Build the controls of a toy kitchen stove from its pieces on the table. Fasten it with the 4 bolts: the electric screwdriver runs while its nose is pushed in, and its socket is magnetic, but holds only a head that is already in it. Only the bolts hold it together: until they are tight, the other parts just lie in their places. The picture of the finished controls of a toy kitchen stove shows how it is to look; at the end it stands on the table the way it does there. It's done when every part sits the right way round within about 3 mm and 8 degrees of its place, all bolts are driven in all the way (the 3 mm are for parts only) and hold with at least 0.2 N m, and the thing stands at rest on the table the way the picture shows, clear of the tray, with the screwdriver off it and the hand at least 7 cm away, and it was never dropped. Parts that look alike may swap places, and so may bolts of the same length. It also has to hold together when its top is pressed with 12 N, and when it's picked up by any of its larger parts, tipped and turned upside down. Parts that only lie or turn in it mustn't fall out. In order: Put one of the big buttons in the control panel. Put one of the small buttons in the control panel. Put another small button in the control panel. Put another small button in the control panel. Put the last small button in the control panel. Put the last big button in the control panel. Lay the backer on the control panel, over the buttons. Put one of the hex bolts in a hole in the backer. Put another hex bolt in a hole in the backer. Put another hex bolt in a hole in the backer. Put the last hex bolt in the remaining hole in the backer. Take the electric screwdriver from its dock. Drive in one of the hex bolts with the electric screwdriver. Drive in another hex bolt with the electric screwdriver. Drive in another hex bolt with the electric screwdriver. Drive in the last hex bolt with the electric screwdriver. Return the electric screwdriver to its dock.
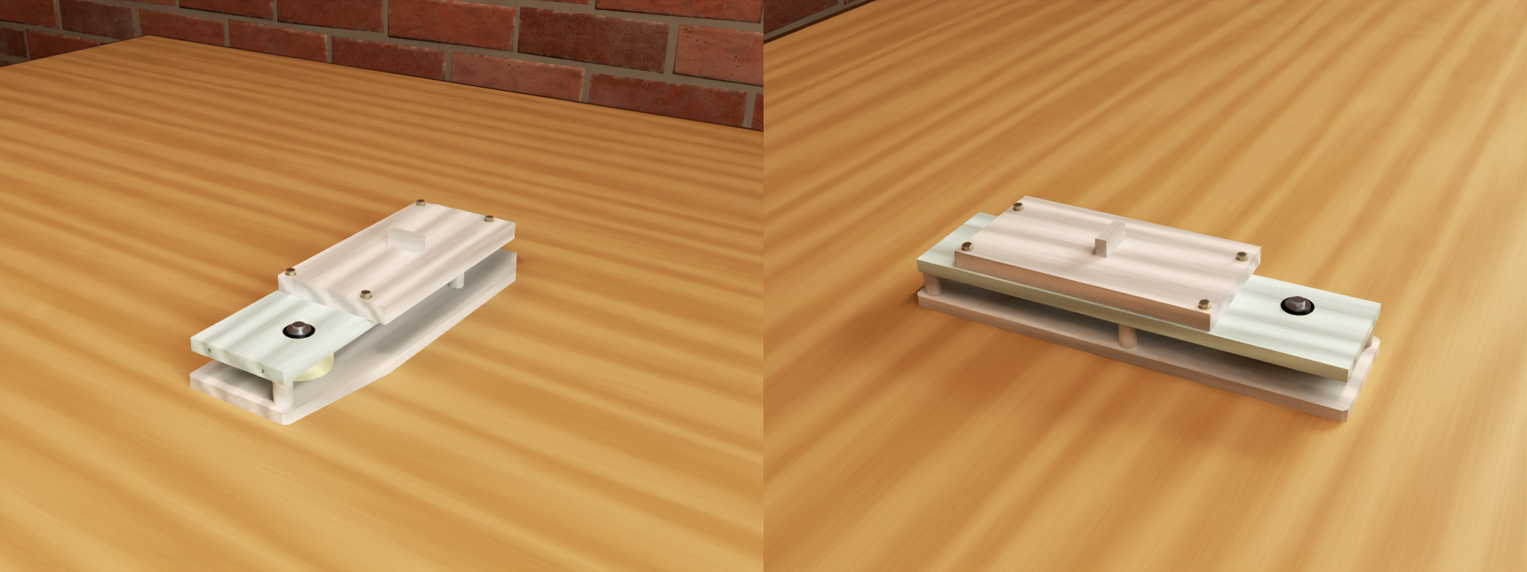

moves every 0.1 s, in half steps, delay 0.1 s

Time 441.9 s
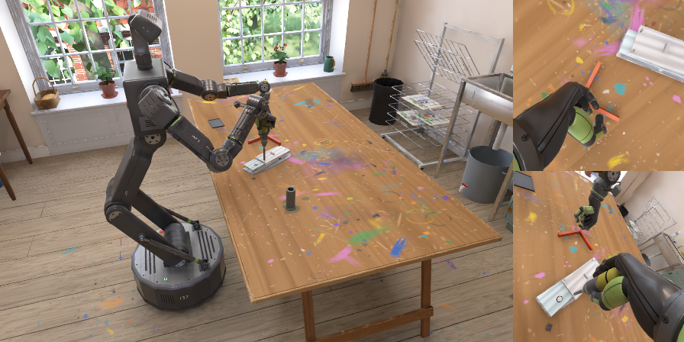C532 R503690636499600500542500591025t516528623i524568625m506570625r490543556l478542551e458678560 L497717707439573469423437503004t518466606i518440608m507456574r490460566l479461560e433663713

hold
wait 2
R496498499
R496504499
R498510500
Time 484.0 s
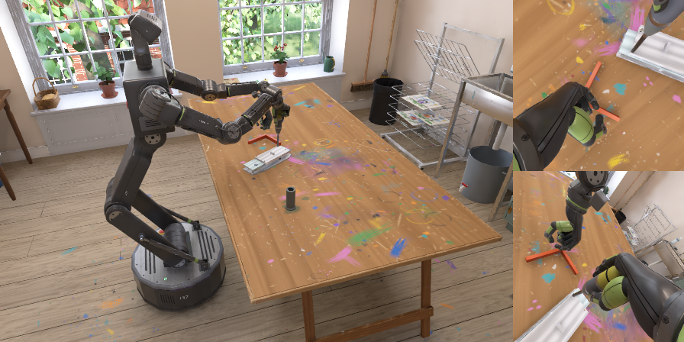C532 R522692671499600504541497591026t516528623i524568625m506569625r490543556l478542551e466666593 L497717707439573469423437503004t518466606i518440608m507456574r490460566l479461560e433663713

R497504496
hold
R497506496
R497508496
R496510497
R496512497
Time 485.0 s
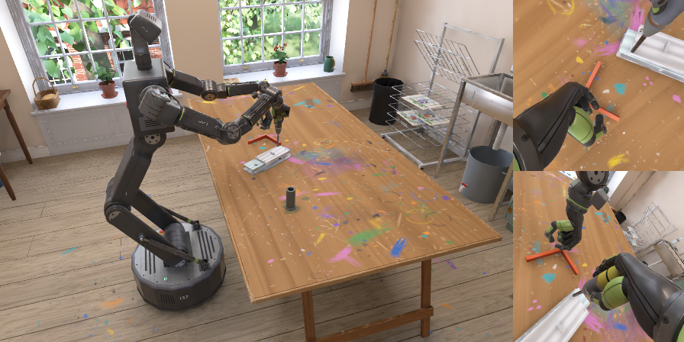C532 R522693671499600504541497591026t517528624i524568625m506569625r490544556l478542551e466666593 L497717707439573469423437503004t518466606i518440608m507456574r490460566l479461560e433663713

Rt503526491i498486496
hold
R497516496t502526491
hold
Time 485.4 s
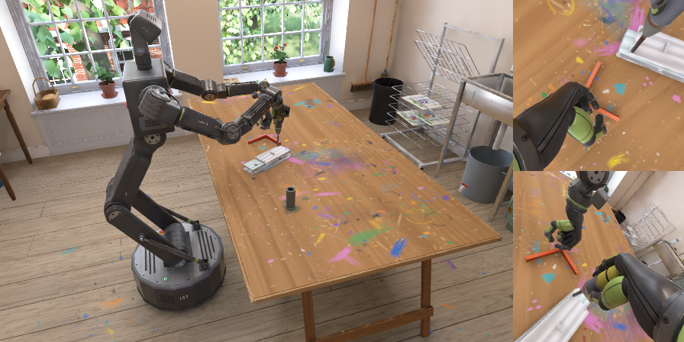C532 R522693671500600504541496591025t518528624i524568625m506569625r490544556l478542551e466666593 L497717707439573469423437503004t518466606i518440608m507456574r490460566l479461560e433663713

Rm500488496
hold
Rt502526491
hold
Rt501526491
Re491508509
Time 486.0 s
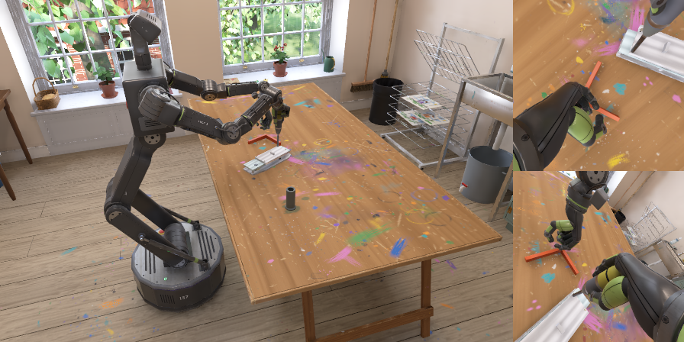C532 R522693671500600504541496591025t518528624i524568625m505569625r490544556l478542551e466666593 L497717707439573469423437503004t518466606i518440608m507456574r490460566l479461560e433663713

hold
hold
R497516496
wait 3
Rt501526491
hold
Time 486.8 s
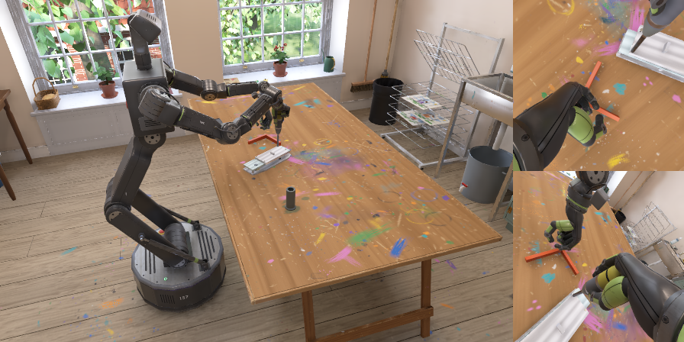C532 R522693671499600504541496591025t517528624i524568625m505569625r490544556l478542551e465667595 L497717707439573469423437503004t518466606i518440608m507456574r490460566l479461560e433663713

R499514494500500502500
R504506486505500507500
R511500477510500513500
R518502472516500516500
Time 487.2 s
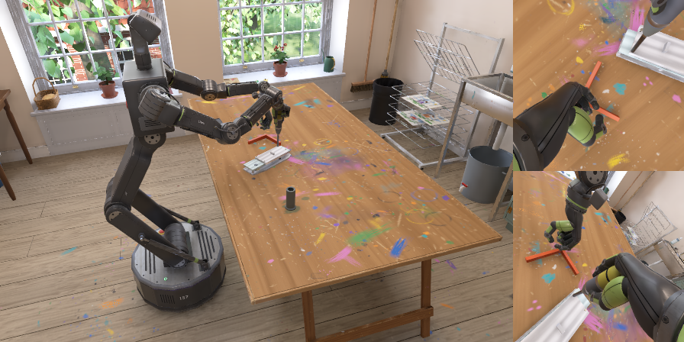C532 R523693671498600506541496591025t516528624i524568625m505569625r490544556l478542551e465667594 L497717707439573469423437503004t518466606i518440608m507456574r490460566l479461560e433663713

R520506470520500519500m500487495
R522508469521500521500
R522508469520500519500
R520510470518500518500
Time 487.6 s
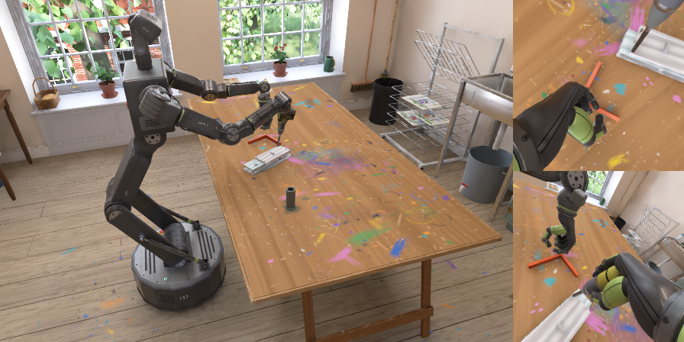C532 R527692666485597519542489590025t516528624i524568625m505569625r490544556l478542551e467666591 L497717707439573469423437503004t518466606i518440608m507456574r490460566l479461560e433663713

R518510474518500516500
R513510478514500514500
R511504481511500511500
R506496487
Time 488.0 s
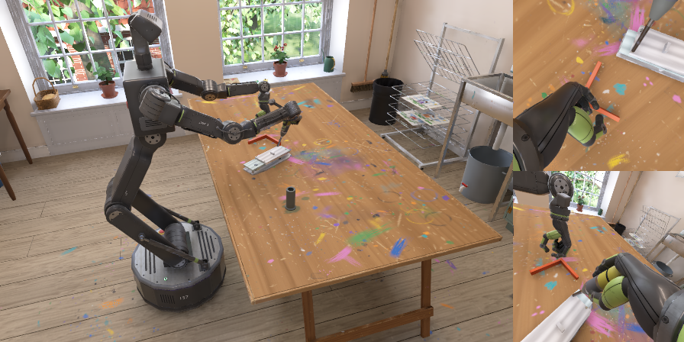C532 R531694661474591531544482588025t516528624i524568625m505569625r490544556l478542551e469663590 L497717707439573469423437503004t518466606i518440608m507456574r490460566l479461560e433663713

R501486492500500500500
R499472494495500493500
R499464496491500491500
R494462499486500486500
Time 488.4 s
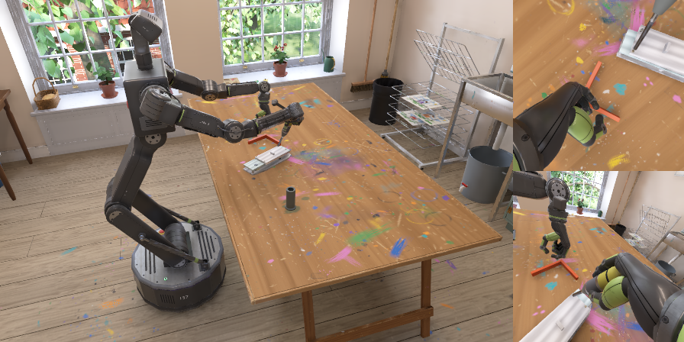C532 R532692660473591532544482588026t516528624i524568625m505569625r490543556l478542551e470661590 L497717707439573469423436503004t518466606i518440608m507456574r490460566l479461560e432663714

R490466503481500479500
R489474505479500477500
R489478507479500479500
R489484505480500481500
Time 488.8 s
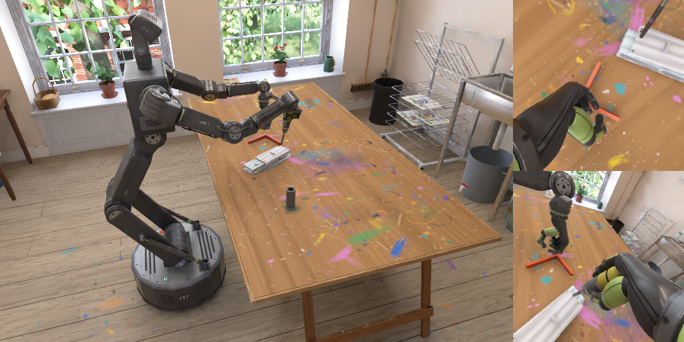C532 R532687660486597520542488590026t516528624i524568625m505569625r490543556l478542551e470662589 L497717707439573469423436503004t518466606i518440608m507456574r490460566l479461560e432663714

R490490503484500484500
R494498501488500486500
R496502499491500489500
R496508497
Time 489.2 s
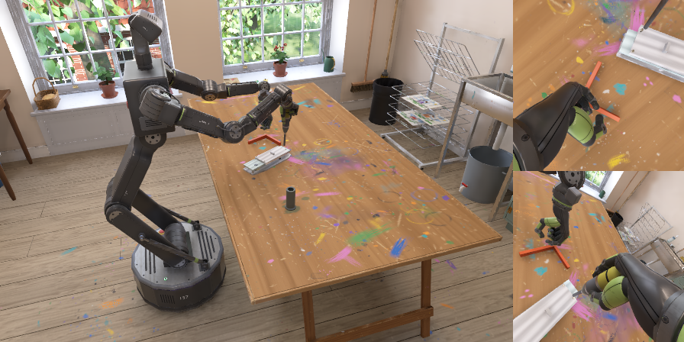C532 R531685660498600507541495591026t516528624i524568625m505569625r490543556l478542551e469662589 L497717707439573469423437503004t518466606i518440608m507456574r490460566l479461560e432663713

R499510496
R499506496500500500500
R498498498
hold
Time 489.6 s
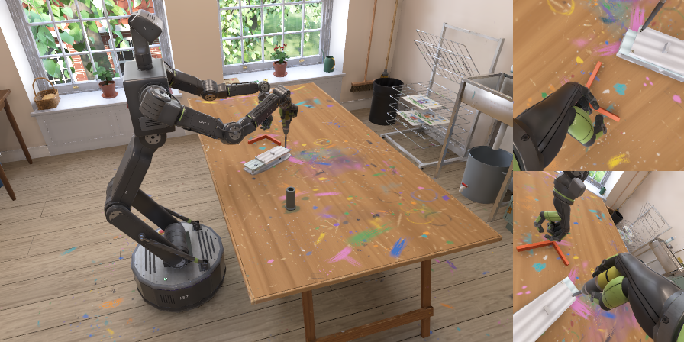C532 R531688660500600505541495591026t516528624i524568625m505569625r490543556l478542551e469664588 L497717707439573469423437503004t518466606i518440608m507456574r490460566l479461560e432663713

Rm501487495
hold
hold
hold
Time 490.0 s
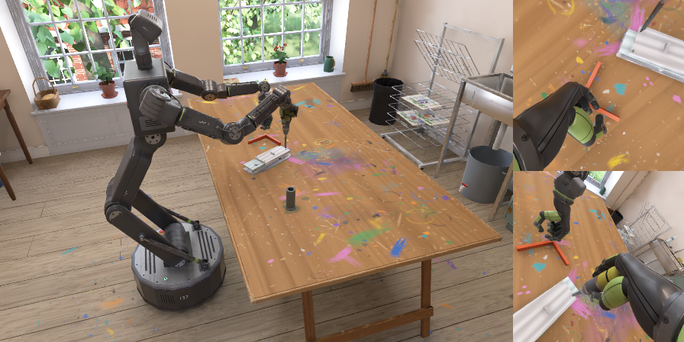C532 R531688660500600505541495591026t516527624i524568625m507569625r490543556l478542551e469664588 L497717707439573469423437503004t518466606i518440608m507456574r490460566l479461560e432663713

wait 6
Ri498487496m499486494
R500496498
hold
R498498498
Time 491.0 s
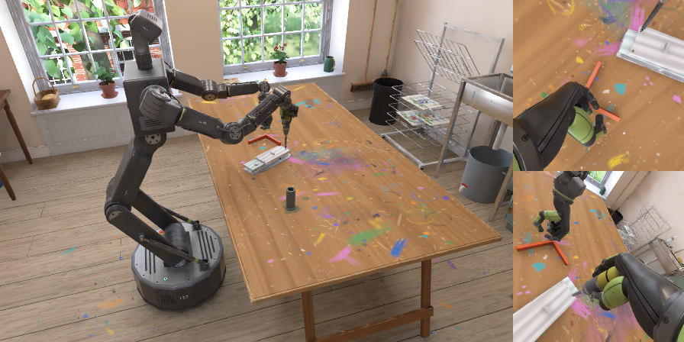C532 R531688660500600505541495591026t516528624i525568625m506569625r490543556l478542551e469664588 L497717707439573469423437503004t518466606i518440608m507456574r490460566l479461560e432663713

R498500498
R498500498
hold
R496498499
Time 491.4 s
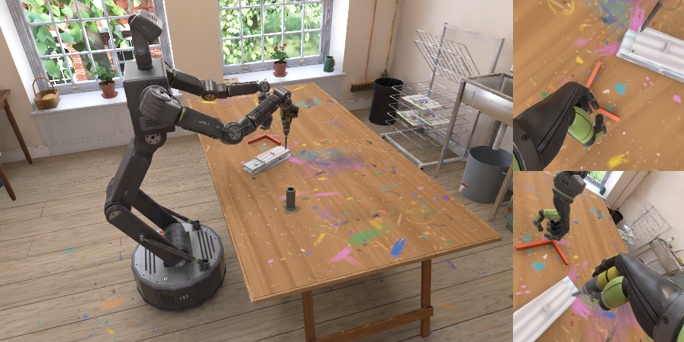C532 R532689660500600505541495591026t516527624i525568625m506569625r490543556l478542551e469664588 L497717707439573469423437503004t518466606i518440608m507456574r490460566l479461560e432663713

hold
R496498497
hold
R498498498
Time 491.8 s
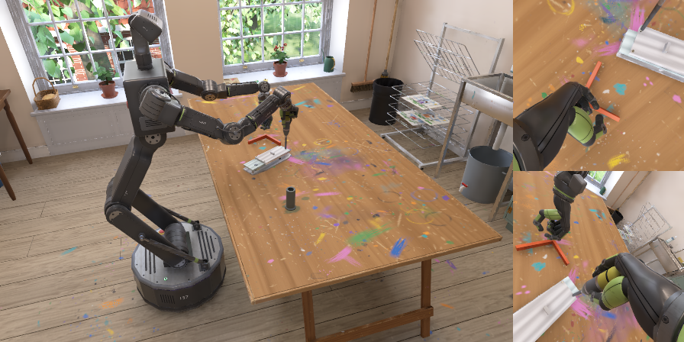C532 R531689660500600505541495591026t516527624i525568625m506569625r490543556l478542551e468664588 L497717707439573469423437503004t518466606i518440608m507456574r490460566l479461560e432663713

hold
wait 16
R498500498
R498504498
R496506497
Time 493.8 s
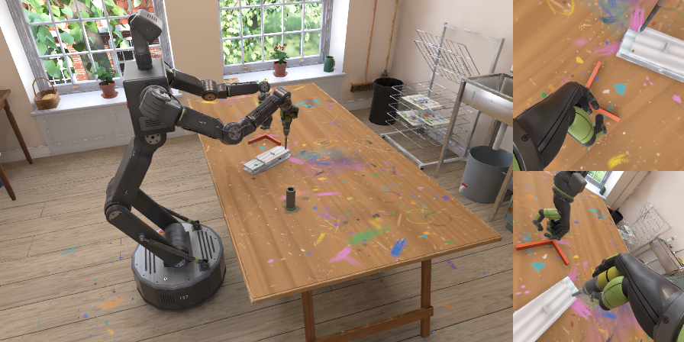C532 R532690660500600505541495591025t516527624i525568625m506569625r490543556l478542551e468664589 L497717707439573469423437503004t518466606i518440608m507456574r490460566l479461560e432663713

hold
R498506498
R498508498
Rm500487495
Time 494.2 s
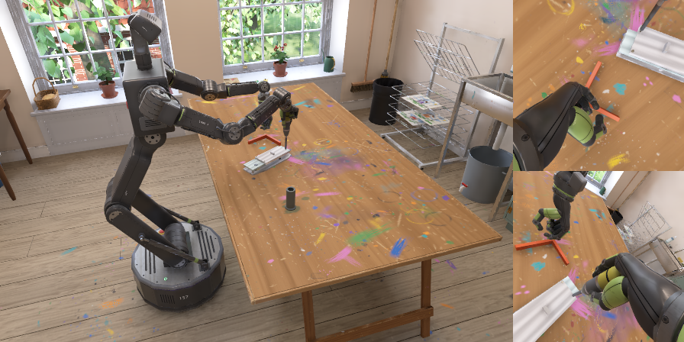C532 R532690660500600505541495591025t516527624i525567625m506569625r490543556l478542551e468664589 L497717707439573469423437503004t518466606i518440608m507456574r490460566l479461560e433663713

hold
R496506497
R496506497
R496508497
hold
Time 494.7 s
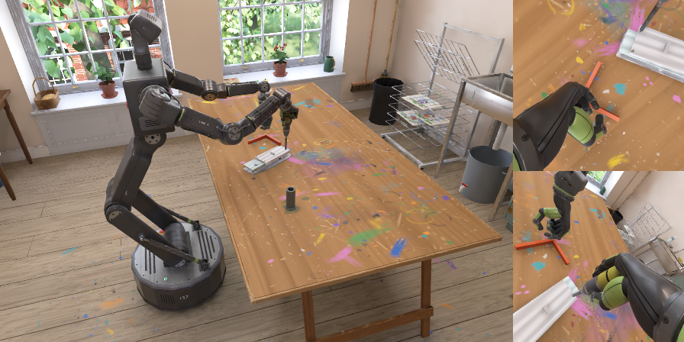C532 R531690660501600505541495591025t516527624i525567625m506569625r490543556l478542551e468664589 L497717707439573469423437503004t518466606i518440608m507456574r490460566l479461560e433663713

hold
R498508498
hold
hold
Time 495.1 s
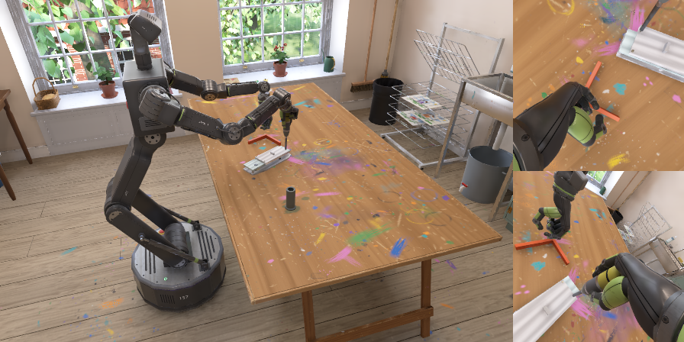C532 R532691660501600505541495591025t516527624i525567625m506569625r490543556l478542551e468664589 L497717707439573469423437503004t518466606i518440608m507456574r490460566l479461560e433663713

hold
hold
hold
hold
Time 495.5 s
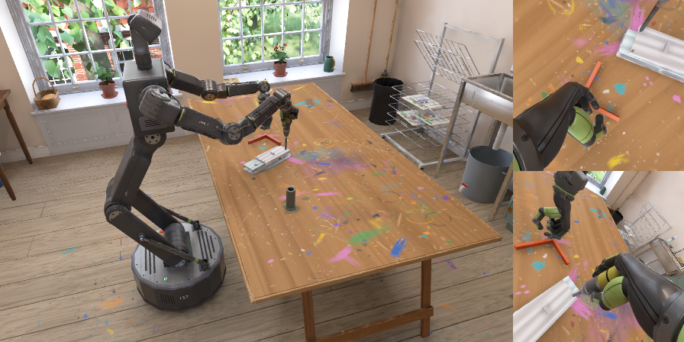C532 R532691660500600505541495591025t516527624i525567625m506569625r490543556l478542551e468664589 L497717707439573469423437503004t518466606i518440608m507456574r490460566l479461560e433663713

hold
hold
hold
hold
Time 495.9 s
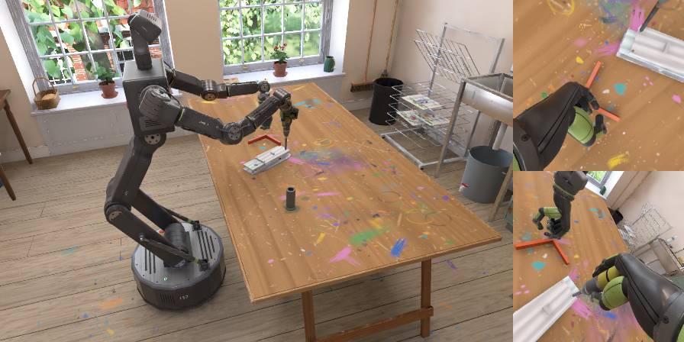C532 R532691660500600505541495591025t516527624i525567625m506569625r490543556l478542551e468664589 L497717707439573469423437503004t518466606i518440608m507456574r490460566l479461560e433663713

hold
R497506496
R497510496
R496512497
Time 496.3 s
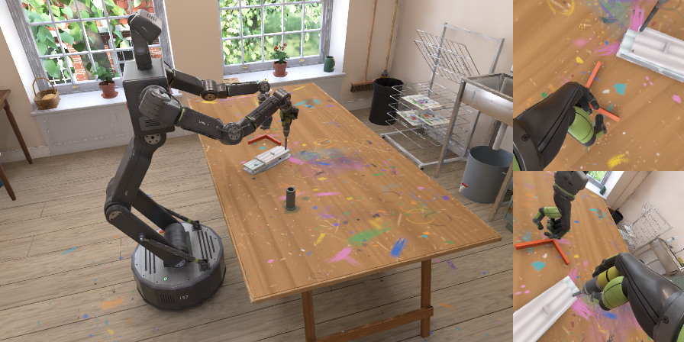C532 R532691660501600505541495591025t516527624i525567625m506569625r490543556l478542551e468664589 L497717707439573469423437503004t518466606i518440608m507456574r490460566l479461560e433663713

R498512498
R498512498
R497512496
R497512496
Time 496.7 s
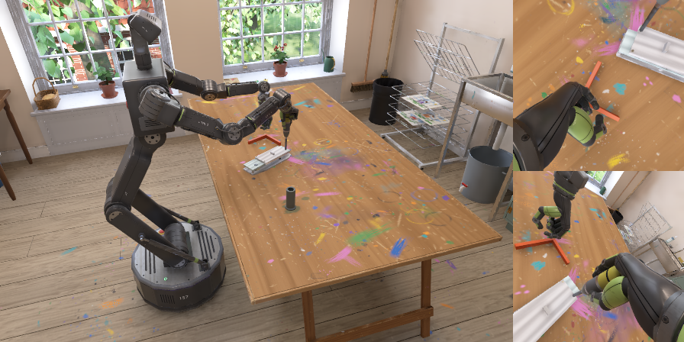C532 R532692660501600505541495591025t516527624i525567625m506569625r490543556l478542551e468664589 L497717707439573469423437503004t518466606i518440608m507456574r490460566l479461560e433663713

R499514496
hold
R496514497
hold
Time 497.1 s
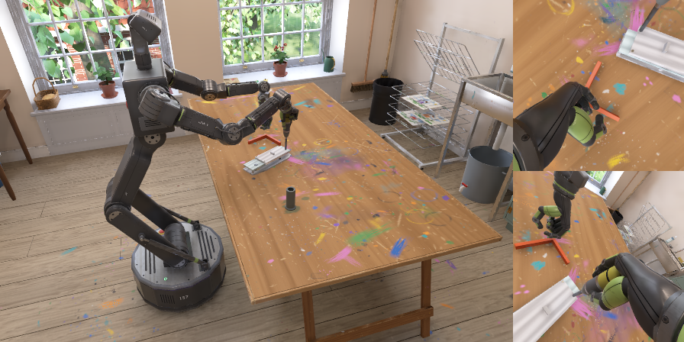C532 R532692660501600505541495591025t516527624i525567625m506569625r490543556l478542551e468665589 L497717707439573469423437503004t518466606i518440608m507456574r490460566l479461560e433663713

R497516496
hold
hold
hold
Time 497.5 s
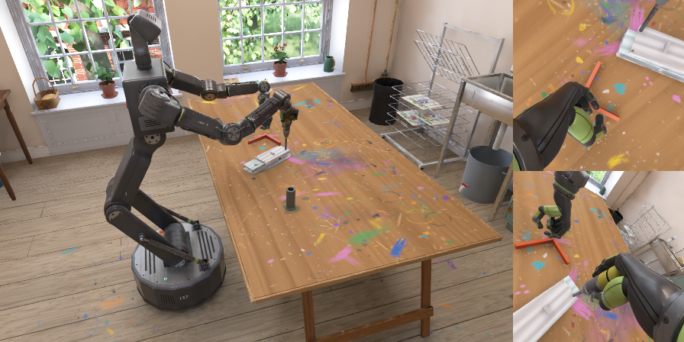C532 R532692660501600505541495591025t516527624i525567625m506569625r490543556l478542551e468665589 L497717707439573469423437503004t518466606i518440608m507456574r490460566l479461560e433663713

hold
R497516496
hold
hold
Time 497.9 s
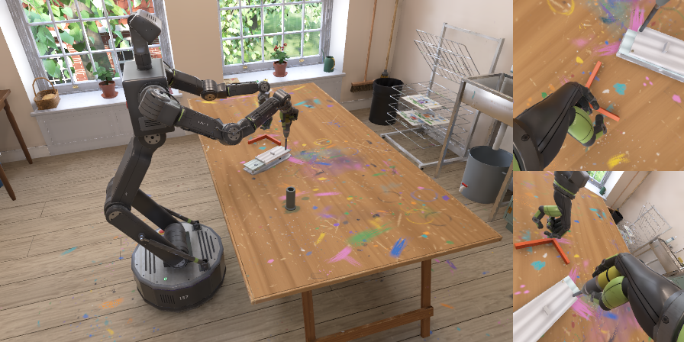C532 R532692660501600506541495591025t516527624i525567625m506569625r490543556l478542551e468665589 L497717707439573469423437503004t518466606i518440608m507456574r490460566l479461560e433663713

hold
hold
R497516496
hold
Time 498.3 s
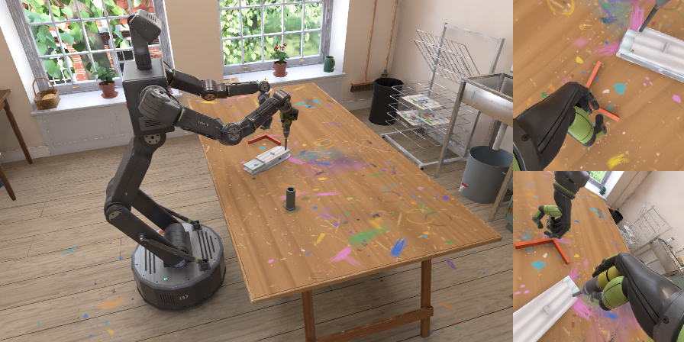C532 R532692660501600505541495591025t516527624i525567625m506569625r490543556l478542551e468665589 L497717707439573469423437503004t518466606i518440608m507456574r490460566l479461560e433663713

hold
hold
R499516496
hold
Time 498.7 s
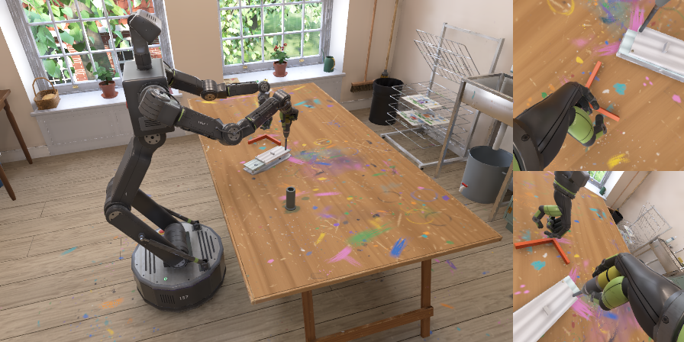C532 R532692660501600506541495591025t516527624i525567625m506569625r490543556l478542551e468665589 L497717707439573469423437503004t518466606i518440608m507456574r490460566l479461560e433663713

R496516497
hold
R497516496
hold
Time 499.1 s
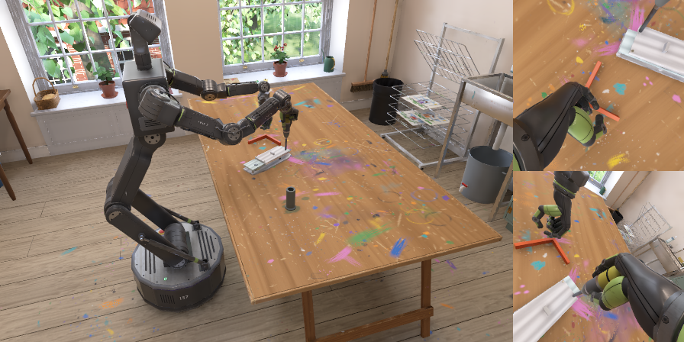C532 R532693661501600505541495591025t516527624i525567625m506569625r490543556l478542551e468665589 L497717707439573469423437503004t518466606i518440608m507456574r490460566l479461560e433663713

R497516496
hold
hold
hold
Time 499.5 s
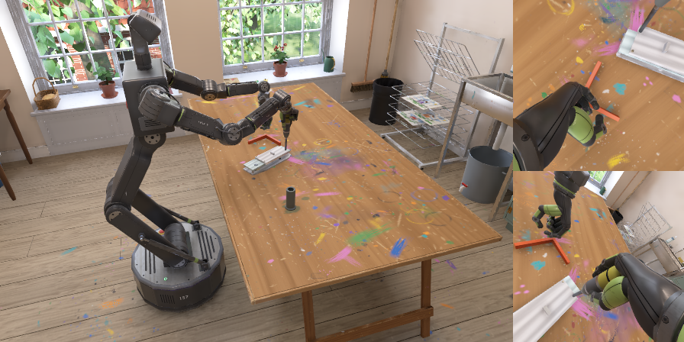C532 R532693661501600505541495591025t516527624i525567625m506569625r490543556l478542551e468665589 L497717707439573469423437503004t518466606i518440608m507456574r490460566l479461560e433663713

hold
R497516496
hold
Rt510526491i497490497m499484494
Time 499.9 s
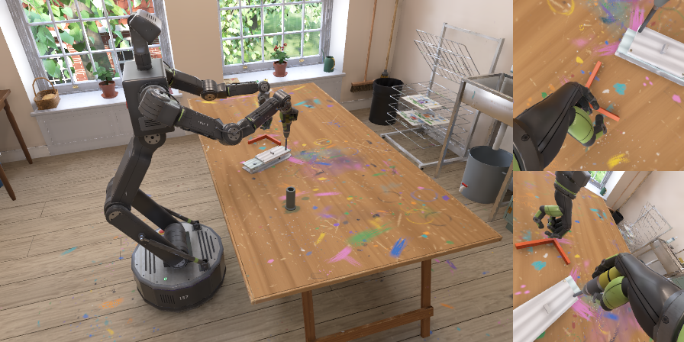C532 R531693661501600506540494591025t509528623i525565624m507571625r490544556l478542551e468665589 L497717707439573469423437503004t518466606i518440608m507456574r490460566l479461560e433663713

Rt513526491
Rm498483494
R497518492t514526491
Rt508525491i497487497
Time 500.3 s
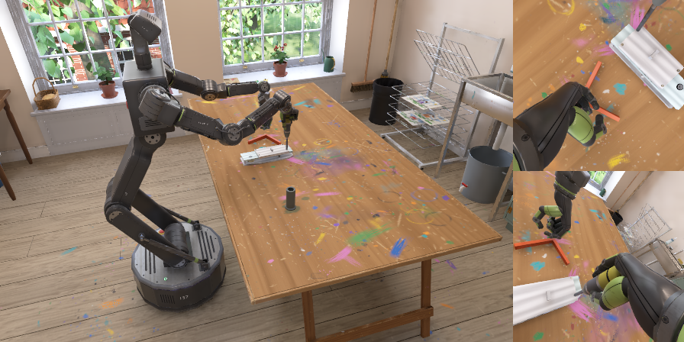C532 R532693661501600507540493591025t515528624i524568625m505570625r490544556l478542551e468665589 L497717707439573469423437503004t518466606i518440608m507456574r490460566l479461560e433663713

Rt505525491i497486496m500485495
R495518493m501486495
Rt502525491m501487495
hold
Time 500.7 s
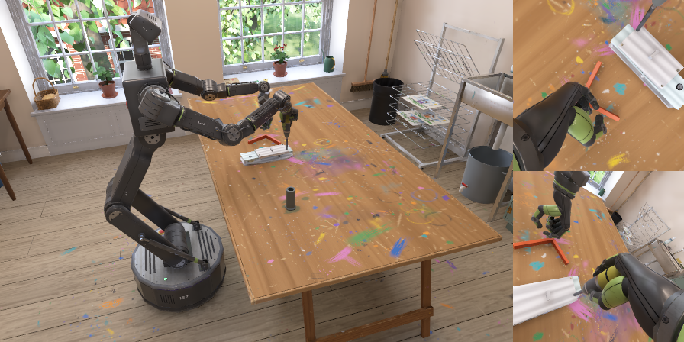C532 R532693661502600507541493591025t518528624i523569625m505569625r490544556l478542551e467665589 L497717707439573469423437503004t518466606i518440608m507456574r490460566l479461560e433663713

hold
Rt502525491
Rt501525491e492508515
hold
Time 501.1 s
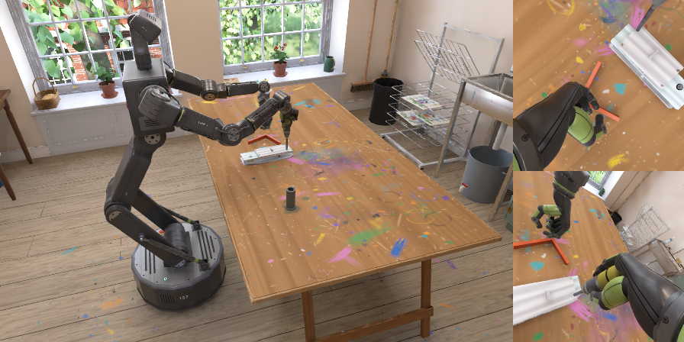C532 R532693661502600507541493591025t518528624i523569625m505569625r490544556l478542551e467666589 L497717707439573469423437503004t518466606i518440608m507456574r490460566l479461560e433663713

Ri499485496
hold
Rt501525491
hold
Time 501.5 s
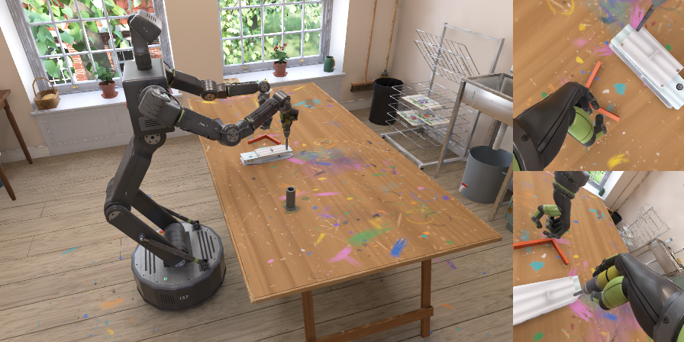C532 R532693661502600507541493591025t517528624i524569625m505569625r490544556l478542551e467666590 L497717707439573469423437503004t518466606i518440608m507456574r490460566l479461560e433663713

hold
hold
hold
hold
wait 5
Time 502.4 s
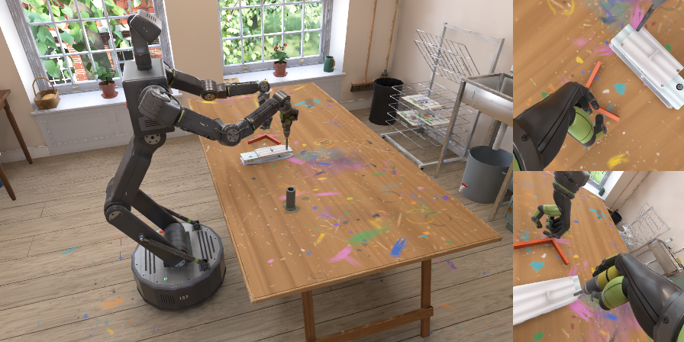C532 R532693661502600506541493591025t516528624i525568625m505570625r490544556l478542551e467666590 L497717707439573469423437503004t518466606i518440608m507456574r490460566l479461560e433663713

hold
hold
Rt501524491
hold
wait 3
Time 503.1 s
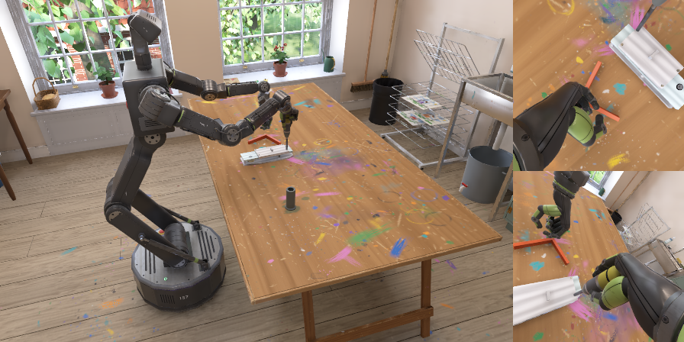C532 R532693661502600507541493591025t516528624i525568625m505570625r490544556l478542551e467666590 L497717707439573469423437503004t518466606i518440608m507456574r490460566l479461560e433663713

hold
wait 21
Rt501525491
hold
hold
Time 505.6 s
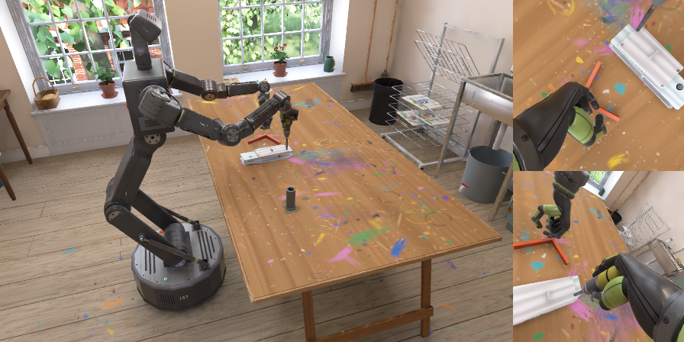C532 R532693661502600507541493591025t515528624i525568625m505570625r490544556l478542551e467666590 L497717707439573469423437503004t518466606i518440608m507456574r490460566l479461560e433663713

hold
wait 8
Rm501486496
hold
hold
